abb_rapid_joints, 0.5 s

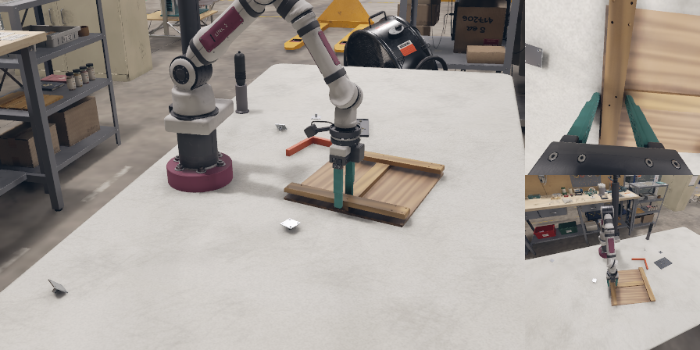R joints 11 42 105 -10 38 -8, 393 -75 790, 0 1 -100, 23 97 1, 48. Camera 624 -1317 1419, -30 86 -41, 95 31 -4
MoveAbsJ [10.9,42.1,105.0,-9.6,38.3,-8.0], vmax, fine, tool0;
g_MoveTo 48.2;

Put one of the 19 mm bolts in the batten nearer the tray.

MoveAbsJ [10.7,38.9,105.1,-10.6,42.0,-8.7], vmax, fine, tool0;
